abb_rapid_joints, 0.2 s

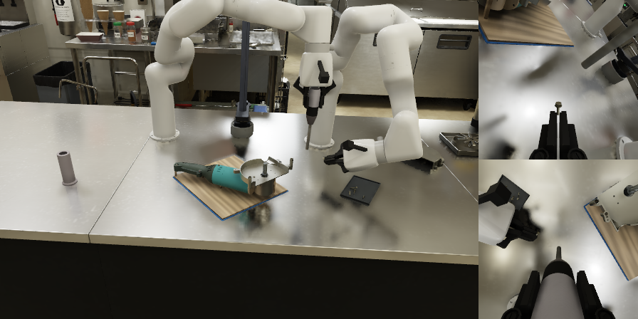R joints 49 29 27 74 -23 76 70, 330 239 279, 18 3 -98, 13 -99 -1, 38. L joints -22 24 -7 130 39 89 -123, 350 324 76, -30 -87 -39, -78 -1 62, 2. Camera 1468 48 674, -88 -3 -48, -5 100 3
T_ROB_R: MoveAbsJ [49.1,28.9,26.7,74.0,-23.0,75.7,70.0], vmax, fine, tool0;
T_ROB_R: g_MoveTo 37.5;
T_ROB_L: MoveAbsJ [-22.4,24.2,-7.2,130.1,39.3,88.8,-122.5], vmax, fine, tool0;
T_ROB_L: g_MoveTo 1.9;

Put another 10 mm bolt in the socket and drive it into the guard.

T_ROB_R: MoveAbsJ [49.1,28.9,26.8,73.8,-22.9,75.9,70.0], vmax, fine, tool0;
T_ROB_R: g_MoveTo 0.0;
T_ROB_L: MoveAbsJ [-24.2,27.1,-5.5,128.9,40.1,91.3,-131.5], vmax, fine, tool0;
T_ROB_L: g_MoveTo 0.0;
